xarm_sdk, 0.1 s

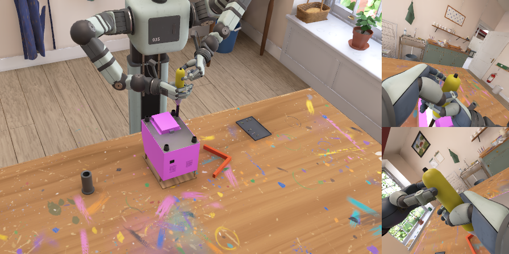R 522 -28 322, 2 100 3, 100 -2 -1, 0, tips 12 46 97, 18 40 104, 3 36 102, -10 35 100. L 522 -68 377, 10 -94 -34, -99 -11 0, 16, tips 14 -20 104, 13 -59 105, 5 -38 53, -9 -36 47. Base. Camera 1753 -579 1218, -71 32 -63, 37 93 7
right.set_servo_cartesian([521.9, -27.9, 321.7, -18.8, -88.4, -72.2])
right.set_gripper_position(0)
right.move_thumb(11.5, 45.9, 97.2)
right.move_index(18.1, 39.6, 103.7)
right.move_middle(3.2, 35.5, 101.8)
right.move_ring(-9.7, 34.7, 99.9)
left.set_servo_cartesian([521.6, -68.0, 376.6, -179.6, -70.1, -84.3])
left.set_gripper_position(169)
left.move_thumb(13.7, -19.6, 104.0)
left.move_index(13.4, -58.8, 104.9)
left.move_middle(5.4, -37.7, 52.9)
left.move_ring(-8.5, -36.0, 47.1)
base.move(0.0, 0.0, 0.0)

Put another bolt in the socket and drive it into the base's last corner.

right.set_servo_cartesian([522.2, -28.5, 318.4, -24.1, -88.1, -66.9])
right.set_gripper_position(4)
right.move_thumb(16.2, 63.9, 86.2)
right.move_index(15.3, 22.5, 94.4)
right.move_middle(4.6, 31.6, 99.6)
right.move_ring(-9.3, 33.4, 99.3)
left.set_servo_cartesian([522.4, -68.4, 376.4, -179.5, -70.1, -84.5])
left.set_gripper_position(9)
left.move_thumb(16.8, -55.8, 87.7)
left.move_index(18.2, -24.3, 88.4)
left.move_middle(5.4, -37.3, 53.1)
left.move_ring(-8.5, -36.0, 47.0)
base.move(0.0, 0.1, 0.0)
